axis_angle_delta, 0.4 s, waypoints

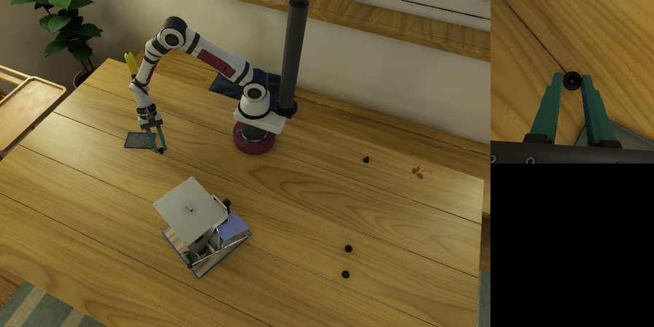R 217 -301 33, 32 34 -88, 71 -71 -2, 23. Camera 768 315 1054, -51 -23 -83, -41 91 -1

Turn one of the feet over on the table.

position: 0.0 0.0 -0.9; rotation: -0.80 -0.09 -0.59 0.6; gripper: 0.0
